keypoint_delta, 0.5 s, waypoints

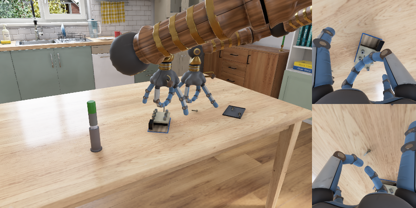R 201 469 1179, 0 100 0, -62 0 -78, 13, tips 0 -16 162, 144 0 160, 0 16 163, -145 0 158. L 40 416 989, 0 100 0, -58 0 -82, 0, tips 0 10 162, 116 0 177, 1 -9 162, -115 0 177. Base. Camera 524, 0 38 93, 100 0 0

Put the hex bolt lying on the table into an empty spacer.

R500501500503500504497500497t500501500i503500497m500500500r499500500 L503516501503501505503500505t500496498i500500500m500506496r500500500 B500500500
